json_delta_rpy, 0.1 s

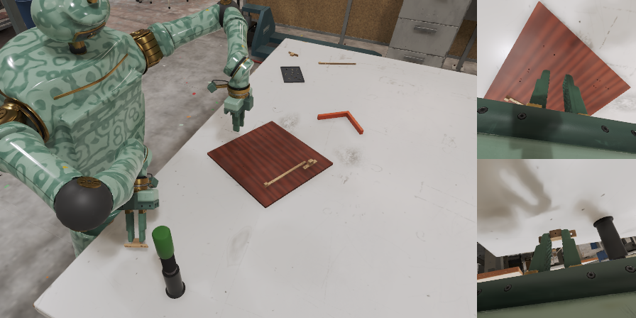R 364 -195 55, 32 -58 -75, 91 41 7, 17. L 427 271 122, 1 0 -100, 0 100 0, 22. Base. Camera 821 -532 792, -32 66 -68, 90 44 0

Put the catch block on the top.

{"right": {"position": {"x": 6.9, "y": 21.6, "z": 1.7}, "rotation": {"roll": 5.3, "pitch": -1.4, "yaw": -1.7}, "grip": 0.00}}
